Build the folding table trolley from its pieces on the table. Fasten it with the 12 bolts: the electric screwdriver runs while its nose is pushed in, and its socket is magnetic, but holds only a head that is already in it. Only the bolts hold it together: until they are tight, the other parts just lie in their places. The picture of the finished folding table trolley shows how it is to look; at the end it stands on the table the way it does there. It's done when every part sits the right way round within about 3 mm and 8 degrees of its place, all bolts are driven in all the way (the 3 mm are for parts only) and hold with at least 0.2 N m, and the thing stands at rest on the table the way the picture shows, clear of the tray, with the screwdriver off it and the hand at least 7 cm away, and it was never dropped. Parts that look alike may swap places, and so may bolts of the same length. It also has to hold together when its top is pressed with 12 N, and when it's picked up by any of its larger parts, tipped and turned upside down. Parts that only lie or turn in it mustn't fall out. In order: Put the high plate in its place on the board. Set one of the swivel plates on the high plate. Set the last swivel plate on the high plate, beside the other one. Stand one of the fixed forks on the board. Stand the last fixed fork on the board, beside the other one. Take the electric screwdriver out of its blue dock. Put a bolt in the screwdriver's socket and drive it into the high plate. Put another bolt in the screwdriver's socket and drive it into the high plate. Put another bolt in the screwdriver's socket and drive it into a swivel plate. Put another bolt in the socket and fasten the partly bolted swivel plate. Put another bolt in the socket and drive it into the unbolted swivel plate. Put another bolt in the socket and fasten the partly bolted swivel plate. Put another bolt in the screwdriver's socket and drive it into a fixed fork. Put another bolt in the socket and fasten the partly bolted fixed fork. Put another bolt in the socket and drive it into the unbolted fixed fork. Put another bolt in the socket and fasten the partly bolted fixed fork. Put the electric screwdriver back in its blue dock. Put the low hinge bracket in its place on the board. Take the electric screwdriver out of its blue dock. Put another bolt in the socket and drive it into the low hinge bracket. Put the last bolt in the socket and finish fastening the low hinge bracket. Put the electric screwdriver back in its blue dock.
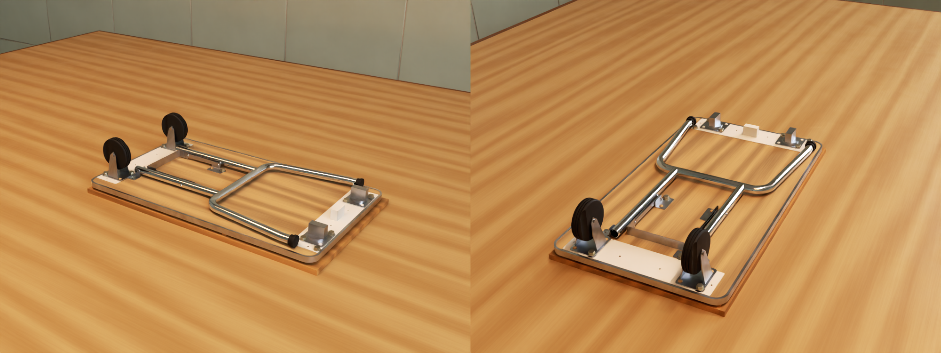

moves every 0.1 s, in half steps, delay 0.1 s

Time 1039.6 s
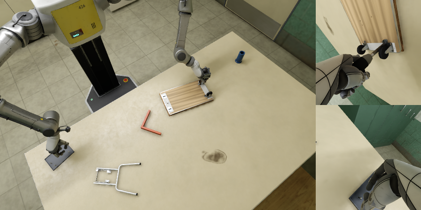C561 R351768327512599505459510409000t518539622i519562623m507547580r489543571e310645358 L569749447590528533484449585000t525418620i526418598m506450585r488462575e523657512

hold
hold
hold
hold
hold
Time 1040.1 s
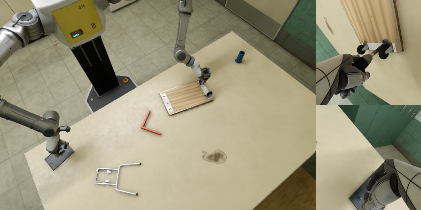C561 R351768327512599505459510409000t518539622i519562623m507547580r489543571e310645358 L569749447590528533484449585000t525418620i526418598m506450585r488462575e523657512

hold
hold
hold
hold
hold
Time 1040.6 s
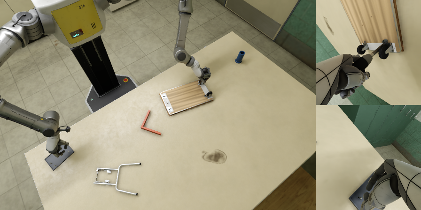C561 R351768327512599505459510409000t518539622i519562623m507547580r489543571e310645358 L569749447590528533484449585000t525418620i526418598m506450585r488462575e523657512

hold
hold
hold
hold
hold
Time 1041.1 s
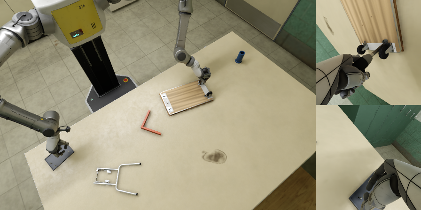C561 R351768327512599505459510409000t518539622i519562623m507547580r489543571e310645358 L569749447590528533484449585000t525418620i526418598m506450585r488462575e523657512

hold
hold
hold
hold
L498500503
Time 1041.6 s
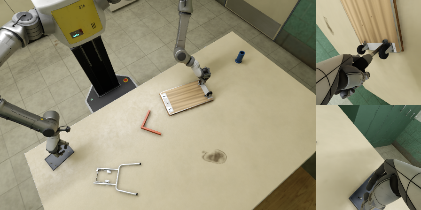C561 R351768327512599505459510409000t518539622i519562623m507547580r489543571e310645358 L569749447590528533484449585000t525418620i526418598m506450585r488462575e523657512

L498496503502500501500
L498496503
L499496502500500500500
hold
hold
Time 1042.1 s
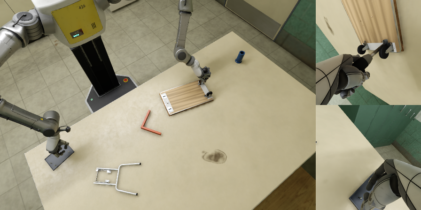C561 R352768327512599506459510409000t518539622i519562623m507547580r489543571e309645358 L569748447590529533485449585000t525418620i526418598m506450585r488462575e524656513

L496500502
L496504502501500498500
L499506502
L501508503501500498500
hold
